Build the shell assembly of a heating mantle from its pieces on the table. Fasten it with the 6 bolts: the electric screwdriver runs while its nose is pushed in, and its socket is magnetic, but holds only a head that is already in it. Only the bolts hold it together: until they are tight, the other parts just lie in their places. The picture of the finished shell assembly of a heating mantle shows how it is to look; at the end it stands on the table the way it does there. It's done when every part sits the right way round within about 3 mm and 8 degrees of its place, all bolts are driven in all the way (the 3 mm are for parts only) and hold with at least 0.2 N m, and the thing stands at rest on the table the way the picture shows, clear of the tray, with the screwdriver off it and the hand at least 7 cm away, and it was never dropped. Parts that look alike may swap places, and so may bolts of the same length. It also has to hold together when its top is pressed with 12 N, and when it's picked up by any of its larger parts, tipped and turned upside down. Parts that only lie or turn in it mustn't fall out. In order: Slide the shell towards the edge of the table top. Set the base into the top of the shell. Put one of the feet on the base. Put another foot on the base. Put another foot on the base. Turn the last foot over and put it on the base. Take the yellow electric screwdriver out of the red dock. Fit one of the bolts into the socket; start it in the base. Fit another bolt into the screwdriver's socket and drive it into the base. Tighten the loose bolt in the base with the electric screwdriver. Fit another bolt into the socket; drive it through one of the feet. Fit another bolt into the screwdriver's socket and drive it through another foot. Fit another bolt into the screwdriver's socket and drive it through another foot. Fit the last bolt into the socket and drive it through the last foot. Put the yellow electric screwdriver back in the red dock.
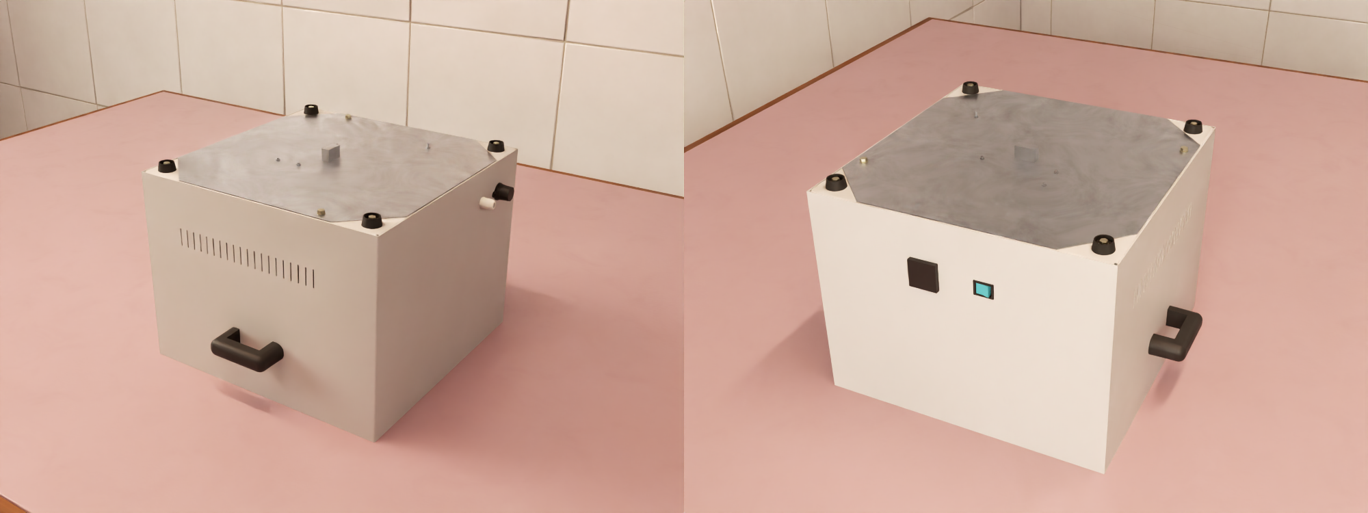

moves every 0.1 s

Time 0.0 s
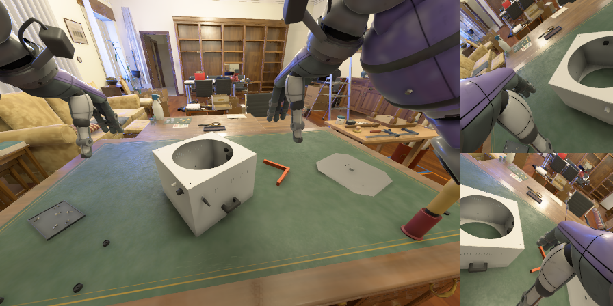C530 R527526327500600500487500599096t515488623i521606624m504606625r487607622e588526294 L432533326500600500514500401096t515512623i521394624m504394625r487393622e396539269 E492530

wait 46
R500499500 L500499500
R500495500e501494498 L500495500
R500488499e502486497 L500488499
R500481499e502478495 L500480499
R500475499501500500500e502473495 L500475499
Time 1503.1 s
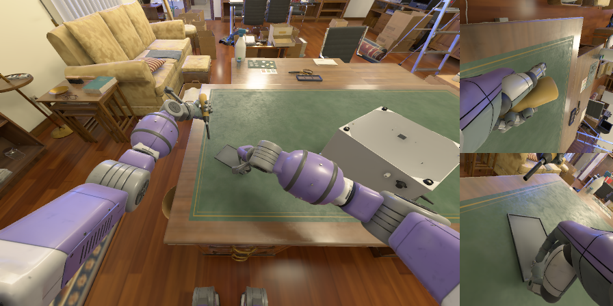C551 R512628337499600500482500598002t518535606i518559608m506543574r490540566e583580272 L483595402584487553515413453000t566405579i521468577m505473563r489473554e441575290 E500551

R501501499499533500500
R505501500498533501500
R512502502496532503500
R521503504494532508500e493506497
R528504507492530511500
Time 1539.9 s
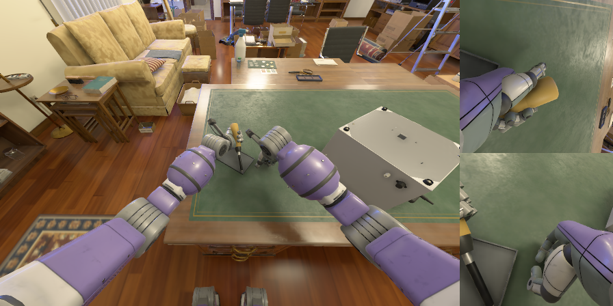C551 R530630341468595493570528566002t518535606i518559608m506543574r490540566e574588267 L517616376582502557529413460000t566405579i521468577m505472562r489473554e449591274 E500551

hold
hold
hold
hold
hold
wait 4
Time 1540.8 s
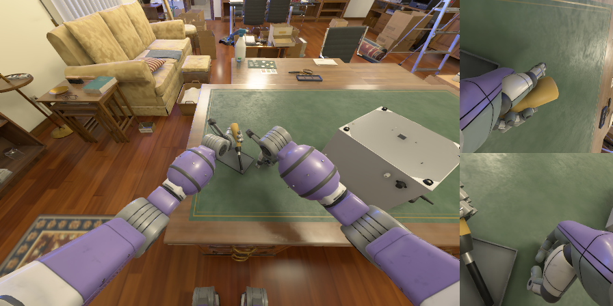C551 R530630341468595493570528566002t518535606i518559608m506543574r490540566e574588267 L517616376582502557529413460000t566405579i521468577m505472562r489473554e449591274 E500551

hold
hold
hold
hold
hold
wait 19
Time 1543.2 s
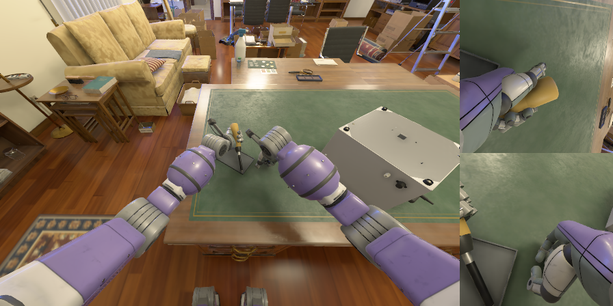C551 R530630341468595493570528566002t518535606i518559608m506543574r490540566e574588267 L517616376582502557529413460000t566405579i521468577m505472562r489473554e449591274 E500551

hold
hold
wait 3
L500501500499498503500
L499502502498496507500
L499502502498496507500
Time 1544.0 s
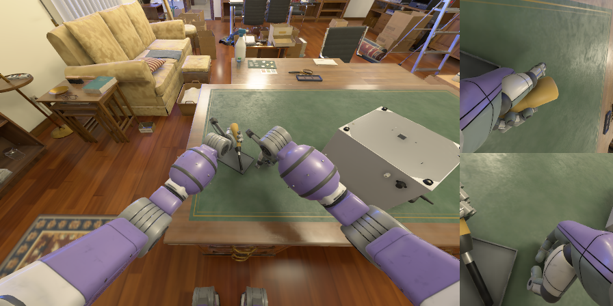C551 R530630341468595493570528566002t518535606i518559608m506543574r490540566e574588267 L517617377580507559536415462000t566405579i521468577m505472562r489473554e451591274 E500551

L501500499499498504500
L500500499499498504500
L500501501499497507500
L500501501499496508500
L500500499
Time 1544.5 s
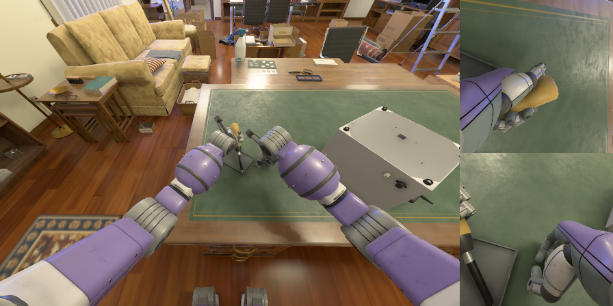C551 R530630341468595493570528566002t518535606i518559608m506543574r490540566e574589268 L516618377577516562546418465000t566405579i521468577m505472562r489473554e454591274 E500551

L500500499499498504500
L499502501498497507500
L498502501498496507500
L499501499
L500500498e498500501
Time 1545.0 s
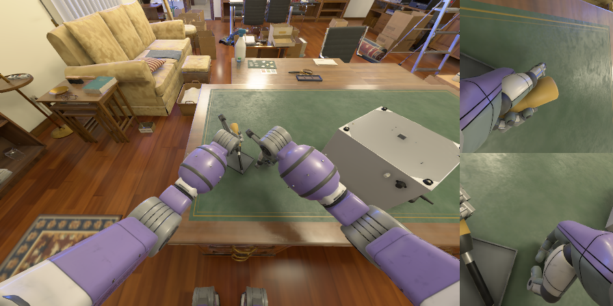C551 R530630341468595493570528566002t518535606i518559608m506543574r490540566e574588267 L516619377573522565553421468000t566405579i521468577m505472562r489473554e456591274 E500551

L501501498499500501500
hold
hold
hold
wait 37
L500499499500500499500
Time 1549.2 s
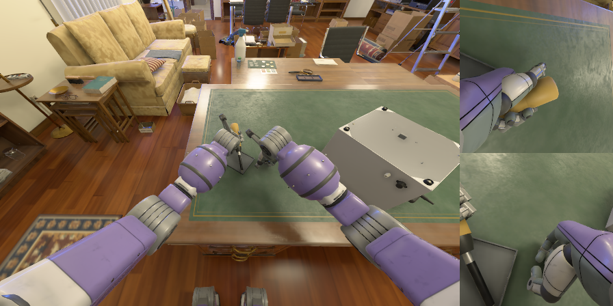C551 R530630341468595493570528566002t518535606i518559608m506543574r490540566e574588267 L516619377573523565553422468000t566405579i521468577m505472562r489473554e456590275 E500551

L501498499501502495500
L501498499501503492500
hold
L500499498500501497500
L502498498501503495500
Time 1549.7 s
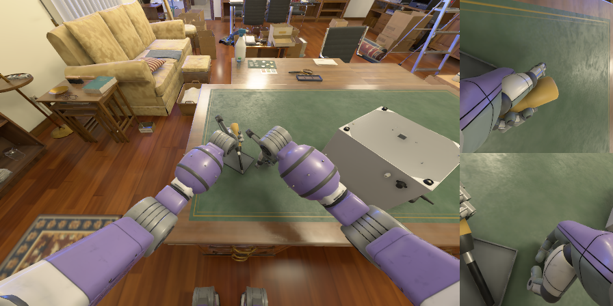C551 R530630341468595493570528566002t518535606i518559608m506543574r490540566e574588267 L516618377577516562545418465000t566405579i521468577m505472562r489473554e454591274 E500551

L500498499501503492500
L499499499
L500499498500501497500
L502497498501503495500
L502497499501504493500
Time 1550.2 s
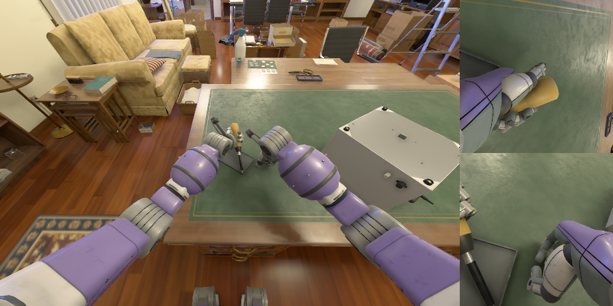C551 R530630341468595493570528566002t518535606i518559608m506543574r490540566e574588267 L517617377581506559535414461000t566405579i521468577m505472562r489473554e451591274 E500551

L500497498501502495500
L500498497
hold
L500501498499500500500
hold
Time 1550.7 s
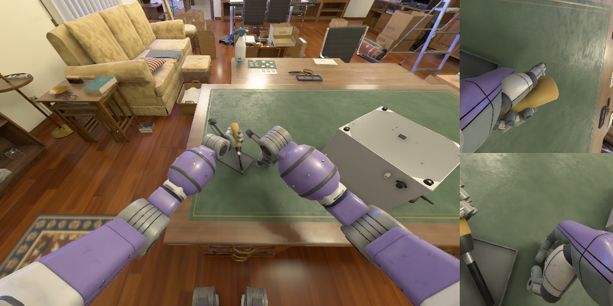C551 R530630341468595493570528566002t518535606i518559608m506543574r490540566e574588267 L517616376582502557530414459000t566405579i521468577m505472562r489473554e449591273 E500551

hold
hold
hold
hold
hold
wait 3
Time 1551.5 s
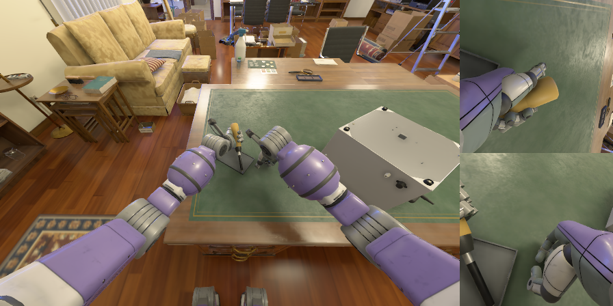C551 R530630341468595493570528566002t518535606i518559608m506543574r490540566e574588267 L517616376582501557529413460000t566405579i521468577m505472562r489473554e449591273 E500551

hold
hold
hold
hold
L500500499
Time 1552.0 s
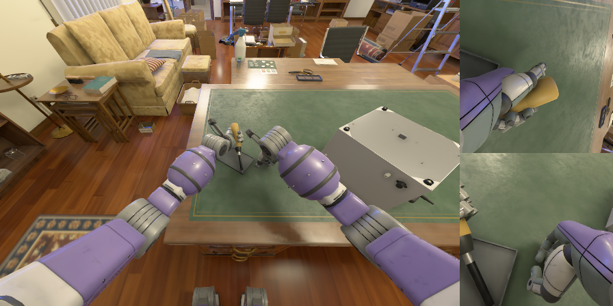C551 R530630341468595493570528566002t518535606i518559608m506543574r490540566e574588267 L517616376582501557529413460000t566405579i521468577m505472562r489473554e449591273 E500551

hold
hold
hold
hold
hold
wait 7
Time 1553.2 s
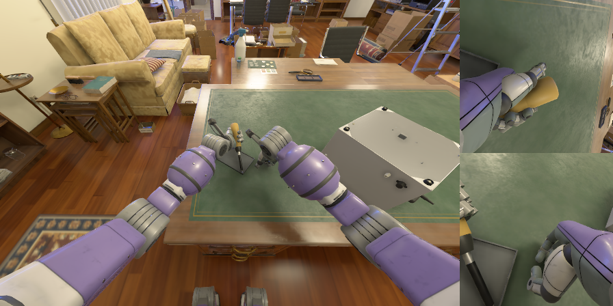C551 R530630341468595493570528566002t518535606i518559608m506543574r490540566e574588267 L517616376582502557529413460000t566405579i521468577m505472562r489473554e449591274 E500551

hold
hold
hold
hold
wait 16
L500499499500501496500
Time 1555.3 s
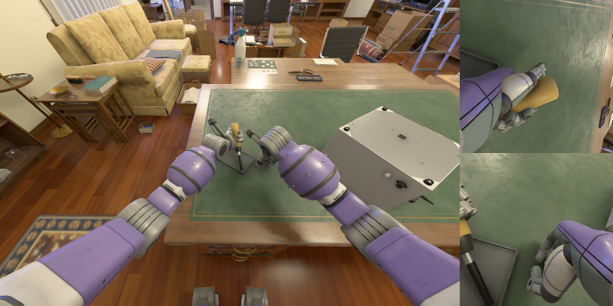C551 R530630341468595493570528566002t518535606i518559608m506543574r490540566e574588267 L517616376583501556529413459000t566405579i521468577m505472562r489473554e449591274 E500551

L501498500500503493500
L499498499500502494500
L500498498500501497500
L501498499500502496500
L500497499501503493500e488495506
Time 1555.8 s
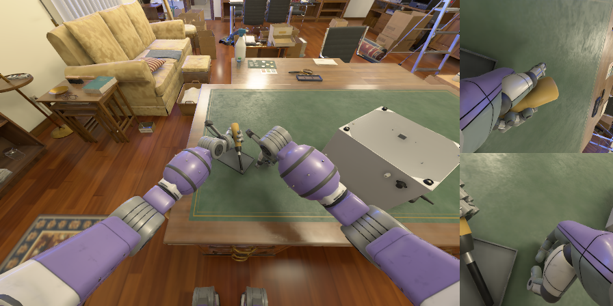C551 R530630341468595493570528566002t518535606i518559608m506543574r490540566e574588267 L517614376585491552518411457000t566405579i521468577m505472562r489473554e446591274 E500551

L499498499500502494500
L499498498500501497500
L500498500500502495500
L501497500501504493500
L499497501501503494500
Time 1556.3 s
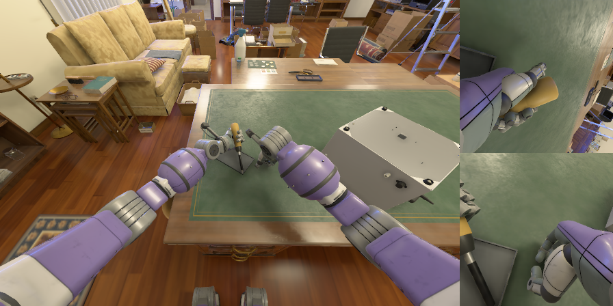C551 R530630341468595493570528566002t518535606i518559608m506543574r490540566e574588267 L517613375586481548505411455000t566405579i521468577m505472562r489473554e442588277 E500551

L498499499
hold
hold
hold
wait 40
L500499502
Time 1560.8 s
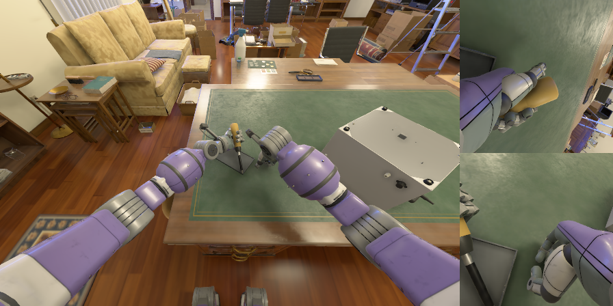C551 R530630341468595493570528566002t518535606i518559608m506543574r490540566e574588267 L517613375586480548504411455000t566405579i521468577m505472562r489473554e440588277 E500551

L500499503
L500498504
L499497504
L499495506
L498494508
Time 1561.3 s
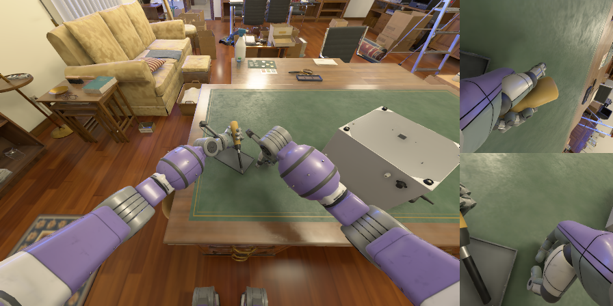C551 R530630341468595493570528566002t518535606i518559608m506543574r490540566e574588267 L517611377586480548504411455000t566405579i521468577m505472562r489473554e441587279 E500551

L499493510
L499493509
L499496506
hold
L500500500
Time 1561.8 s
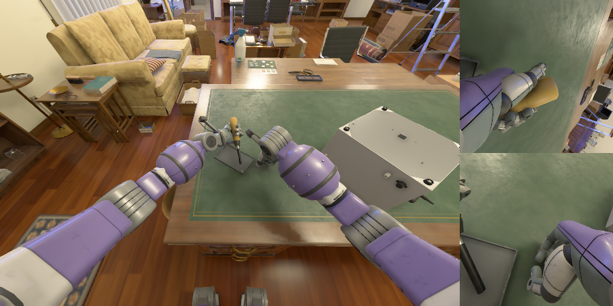C551 R530630341468595493570528566002t518535606i518559608m506543574r490540566e574588267 L516609380586480548504411455000t566405579i521468577m505472562r489473554e442584281 E500551

hold
hold
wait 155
L500501500499500501500
L501501498499499504500
L500501497499497507500e498502497
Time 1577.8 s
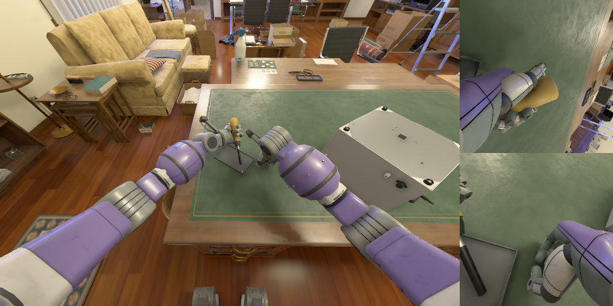C551 R530630341468595493570528566002t518535606i518559608m506543574r490540566e574588267 L517610379586483549507411455000t566405579i521468577m505472562r489473554e442585281 E500551

L499501497499495509500
L498501496499494510500
L499502496498494510500
L497502496498493510500
L497501496499493510500
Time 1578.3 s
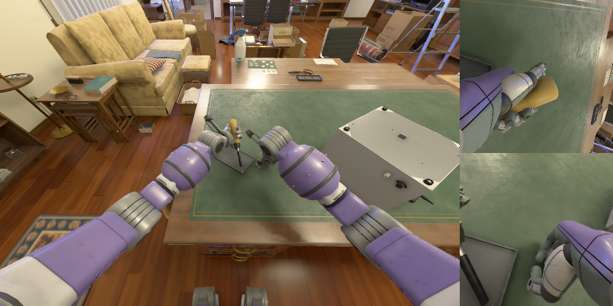C551 R530630341468595493570528566002t518535606i518559608m506543574r490540566e574588267 L515611378582498558527413459000t566405579i521468577m505472562r489473554e445589276 E500551

L499501495499494511500
L500502496498494511500
L500503496498494510500
L500503496498494510500
L499500495499494510500
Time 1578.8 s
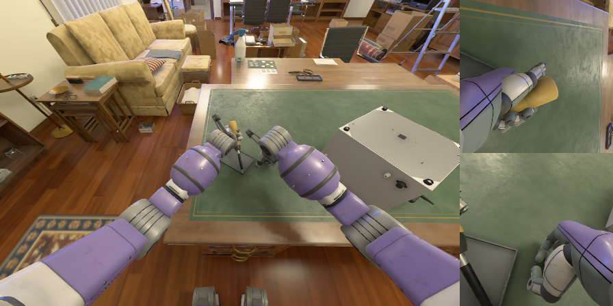C551 R530630341468595493570528566002t518535606i518559608m506543574r490540566e574588267 L514613376574514566547419465000t566405579i521468577m505472562r489473554e450592273 E500551

L500500496499495509500
L500502497498496508500
hold
hold
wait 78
L500500500
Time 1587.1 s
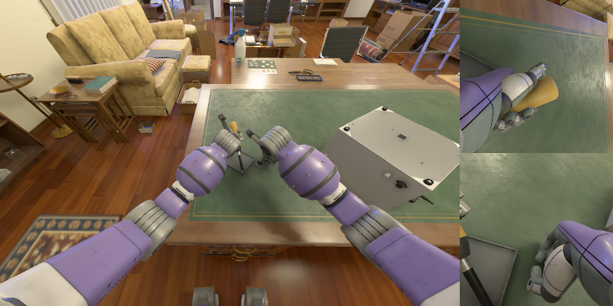C551 R530630341468595493570528566002t518535606i518559608m506543574r490540566e574588267 L514614375569521569555423468000t566405579i521468577m505472562r489473554e453592273 E500551

L500501500
L501502500
L501502500
L500502499
hold
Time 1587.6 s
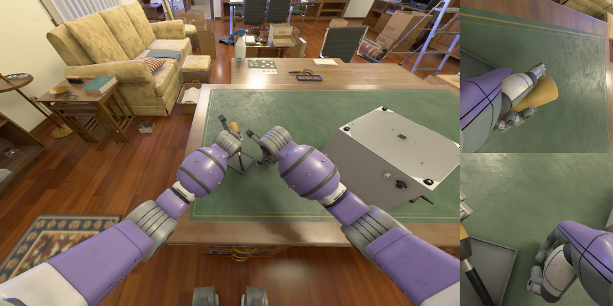C551 R530630341468595493570528566002t518535606i518559608m506543574r490540566e574588267 L514615375569521569555423468000t566405579i521468577m505472562r489473554e454592273 E500551

hold
L500500500
hold
L500501500
Le497499502
hold
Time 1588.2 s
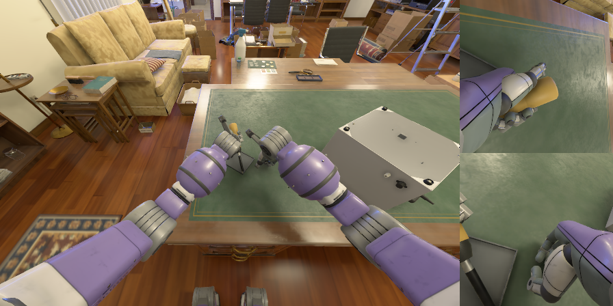C551 R530630341468595493570528566002t518535606i518559608m506543574r490540566e574588267 L514616375569521569555423468000t566405579i521468577m505472562r489473554e453592273 E500551

L500500500
hold
hold
L500500500
hold
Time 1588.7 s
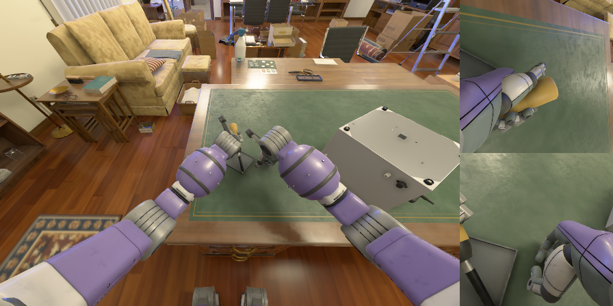C551 R530630341468595493570528566002t518535606i518559608m506543574r490540566e574588267 L514616375569521569555423468000t566405579i521468577m505472562r489473554e453592273 E500551

L500500500
hold
L500500500
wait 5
L500500500
hold
L500500501
hold
L499499501501500500500
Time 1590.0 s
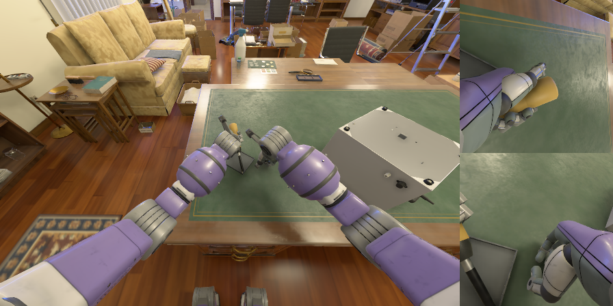C551 R530630341468595493570528566002t518535606i518559608m506543574r490540566e574588267 L514616375569521569555423468000t566405579i521468577m505472562r489473553e453592273 E500551

L499499502
hold
L500500502
L499500502
hold
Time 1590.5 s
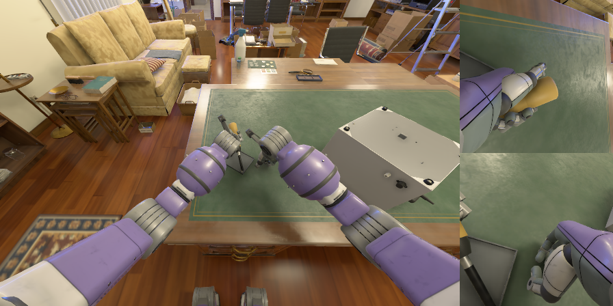C551 R530630341468595493570528566002t518535606i518559608m506543574r490540566e574588267 L514616376569521569555423468000t566405579i521468577m505472562r489473553e454591274 E500551

L499499502
hold
L500499501
L500498501
L500496501
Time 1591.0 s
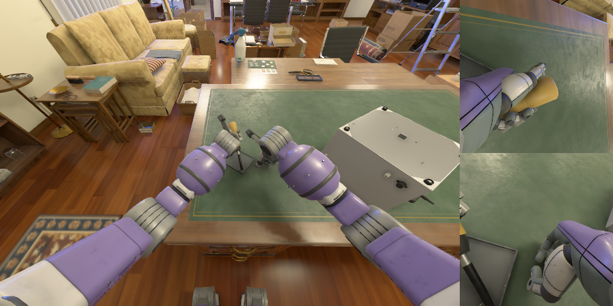C551 R530630341468595493570528566002t518535606i518559608m506543574r490540566e574588267 L514616377569520569555423467000t566405579i521468577m505472562r489473553e454591274 E500551

L500494501
L499494503
L498495505
L498496506
hold
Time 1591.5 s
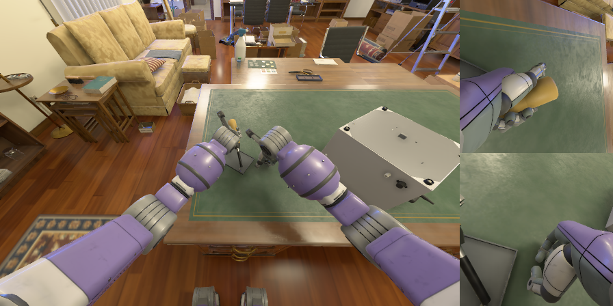C551 R530630341468595493570528566002t518535606i518559608m506543574r490540566e574588267 L513613379569520569555423467000t566405579i521468577m505472562r489473553e454590275 E500551

hold
hold
L499500501499499501500
hold
L500500500499500500500
hold
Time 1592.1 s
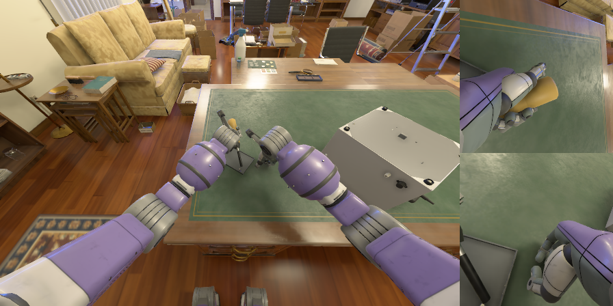C551 R530630341468595493570528566002t518535606i518559608m506543574r490540566e574588267 L513614379569521570556423468000t566405579i521468577m505472562r489473553e454590276 E500551

hold
hold
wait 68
L498498500500499501500
L494498501500497501500
L488500502499494500500
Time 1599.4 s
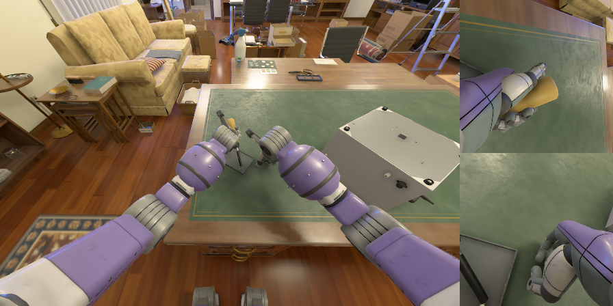C551 R530630341468595493570528566002t518535606i518559608m506543574r490540566e574588267 L511613380567521572557423469000t566405579i521468577m505472562r489473553e454590275 E500551

L486500502499493500500
L484500502499492500500e498501498
L484499502500492500500
L484499502500492501500
L485500503499492501500
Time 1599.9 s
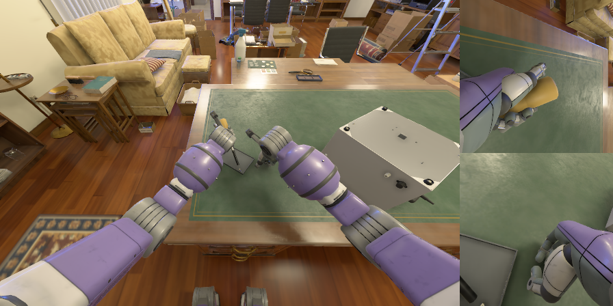C551 R530630341468595493570528566002t518535606i518559608m506543574r490540566e574588267 L503613381556521580560423478000t566405579i521468577m505472562r489473553e453591274 E500551

L487500503499493500500
L489499502500494500500
L493499501500496500500
L497499500
hold
hold
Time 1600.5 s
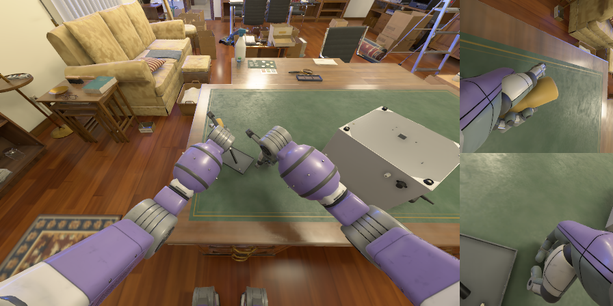C551 R530630341468595493570528566002t518535606i518559608m506543574r490540566e574588267 L498613382550520584562423482000t566405579i521468577m505472562r489473553e454591273 E500551

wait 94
L501500499
L502502498
L503504497
L504506496
L503506497499500500500
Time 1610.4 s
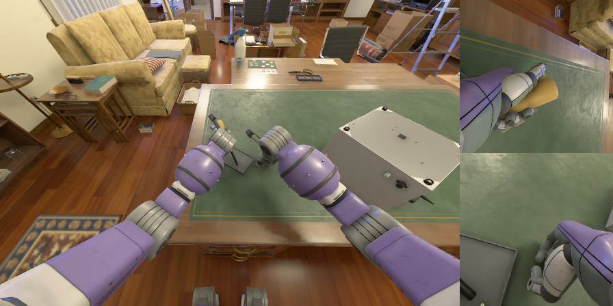C551 R530630341468595493570528566002t518535606i518559608m506543574r490540566e574588267 L500616381550520584561423482000t566405579i521468577m505472562r489473553e455592272 E500551

L502506498
L500504499
L500502500
L500501500
hold
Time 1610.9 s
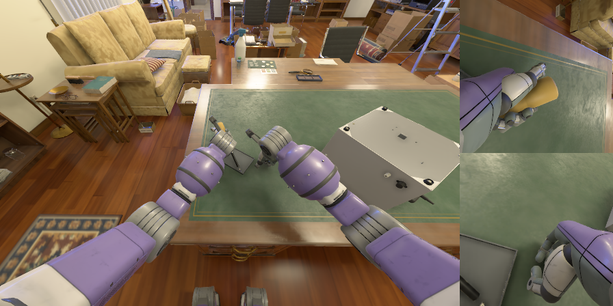C551 R530630341468595493570528566002t518535606i518559608m506543574r490540566e574588267 L500617381550521584561423482000t566405579i521468577m505472562r489473553e455592272 E500551

L500501498
L501501498
L501501498
L501500498
hold
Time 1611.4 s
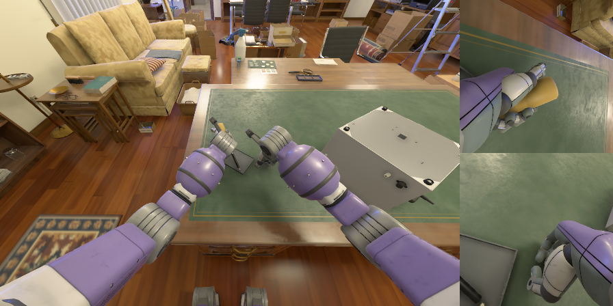C551 R530630341468595493570528566002t518535606i518559608m506543574r490540566e574588267 L500618380550521584561423483000t566405579i521468577m505472562r489473553e455593271 E500551

hold
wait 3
Le552506475
hold
hold
hold
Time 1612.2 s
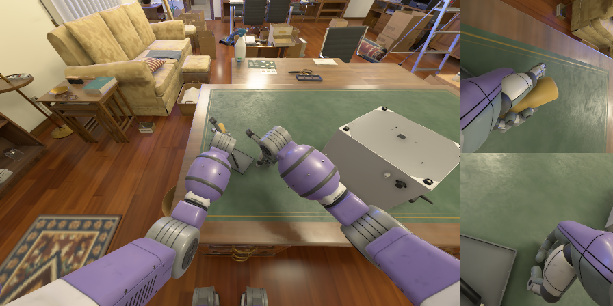C551 R530630341468595493570528566002t518535606i518559608m506543574r490540566e574589268 L500618380551521584561423482000t566405579i521468576m505472562r489473553e468595265 E500551

hold
hold
hold
hold
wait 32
L500500499
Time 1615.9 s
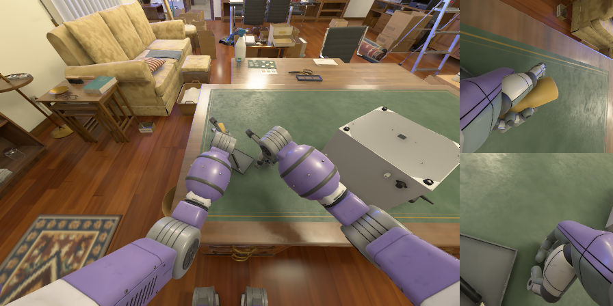C551 R530630341468595493570528566002t518535606i518559608m506543574r490540566e574588267 L500618380550521584561423483000t566405579i521468576m505472562r489473553e468594265 E500551

L500500498e495502500
L500500497
L501499497e493501501
L503500496
L503500496e493501501
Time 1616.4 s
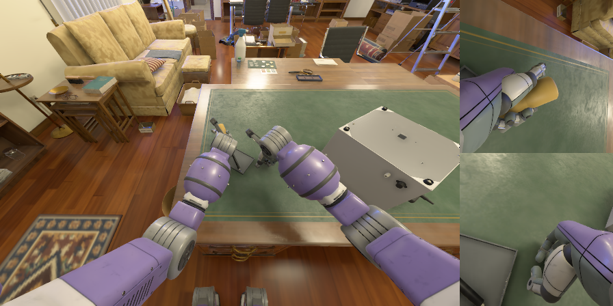C551 R530630341468595494570528566002t518535606i518559608m506543574r490540566e574588268 L501618378550521584561423483000t566405579i521468576m505472562r489473553e466595265 E500551

L504500496
L503499498r500498497e494500502
L503500498
L501500498e494500502
L502499498
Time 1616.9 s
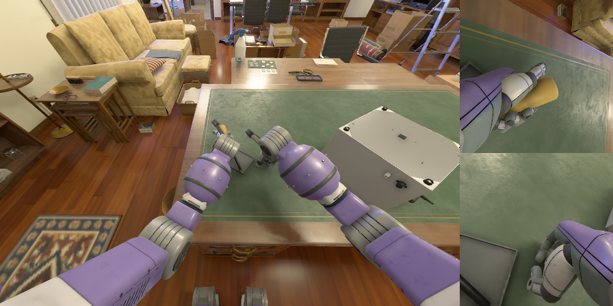C551 R530630341468595493570528566002t518535606i518559608m506543574r490540566e574588267 L502618377550521584561423483000t566405579i521468576m505472562r489473553e463595265 E500551

L502499499e493500503
hold
L500500499
hold
hold
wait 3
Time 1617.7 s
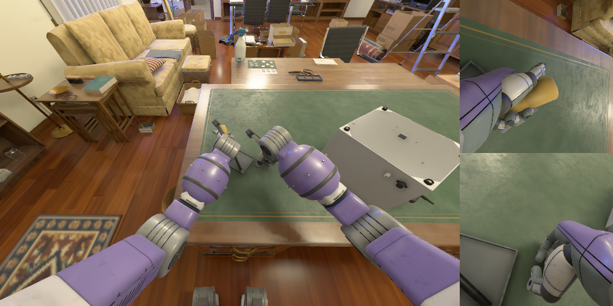C551 R530630341468595493570528566002t518535606i518559608m506543574r490540566e574588267 L503618376550521584561423483000t566405579i521468576m505472562r489473553e461595266 E500551

hold
hold
hold
hold
hold
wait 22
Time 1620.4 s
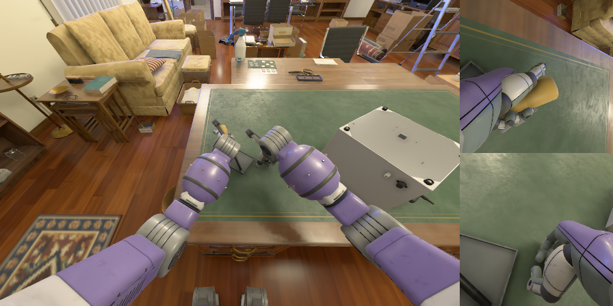C551 R530630341468595493570528566002t518535606i518559608m506543574r490540566e574588267 L503618376550521584561423483000t566405579i521468576m505472562r489473553e461595266 E500551

hold
hold
hold
hold
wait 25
L501500500500501499500
